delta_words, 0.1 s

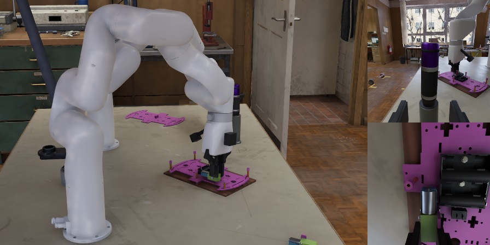R 100 648 1574, -5 99 -13, 67 13 73, 18. L 178 564 2061, 19 0 -98, -98 1 -19, 52. Camera 709, 0 30 95, 100 0 0

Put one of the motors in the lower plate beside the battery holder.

R left 1 down 2 away 1 tipaway 0 close 10 L tipaway 0
